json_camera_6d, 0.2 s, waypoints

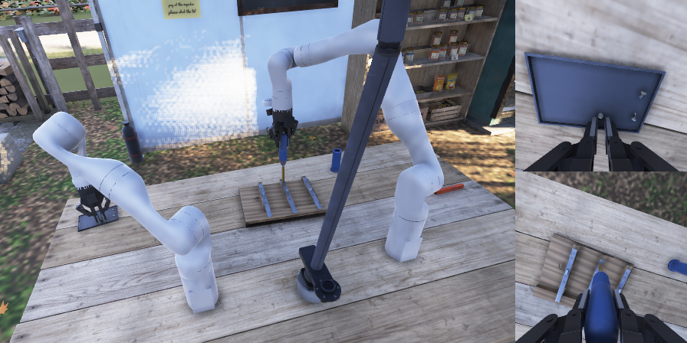R 99 -117 1239, 6 83 56, 85 -33 40, 32. L -615 176 1233, 16 91 39, 85 -32 41, 10. Camera 1596, -5 -83 -56
{"right": {"position": [0.099, -0.117, 1.239], "rotation": [-0.517, -0.455, 0.725, 0.854, -0.332, 0.401], "gripper": 0.032}, "left": {"position": [-0.615, 0.176, 1.233], "rotation": [-0.495, -0.264, 0.828, 0.854, -0.324, 0.407], "gripper": 0.010}}

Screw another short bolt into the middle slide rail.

{"right": {"position": [0.099, -0.117, 1.240], "rotation": [-0.516, -0.456, 0.725, 0.855, -0.329, 0.401], "gripper": 0.022}, "left": {"position": [-0.614, 0.177, 1.233], "rotation": [-0.494, -0.264, 0.829, 0.854, -0.325, 0.405], "gripper": 0.010}}
